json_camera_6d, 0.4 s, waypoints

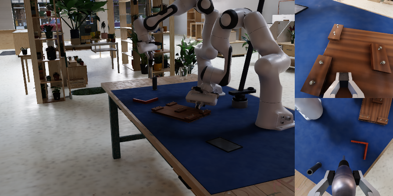R 23 -309 2279, 34 94 4, -57 24 -79, 34. L 315 55 1934, -44 75 -49, -83 -12 55, 0. Camera 610, -3 -96 -26
{"right": {"position": [0.023, -0.309, 2.279], "rotation": [0.750, -0.241, -0.616, -0.569, 0.239, -0.787], "gripper": 0.034}, "left": {"position": [0.315, 0.055, 1.934], "rotation": [-0.354, -0.646, -0.676, -0.826, -0.123, 0.550], "gripper": 0.000}}

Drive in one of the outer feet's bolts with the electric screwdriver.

{"right": {"position": [0.045, -0.276, 2.191], "rotation": [0.860, -0.303, -0.411, -0.342, 0.257, -0.904], "gripper": 0.000}, "left": {"position": [0.317, 0.065, 1.936], "rotation": [-0.360, -0.645, -0.674, -0.824, -0.119, 0.554], "gripper": 0.000}}
